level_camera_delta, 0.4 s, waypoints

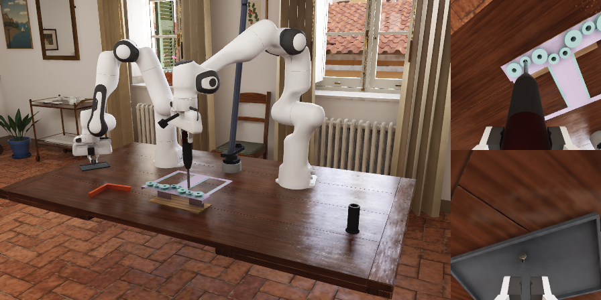R -720 636 2115, 1 100 0, 99 -1 15, 8. L -151 368 1506, 0 100 0, -50 0 87, 37. Camera 669, 0 27 96, 100 1 0

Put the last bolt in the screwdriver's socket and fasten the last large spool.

R497507502501500501501 L500499500500500500490
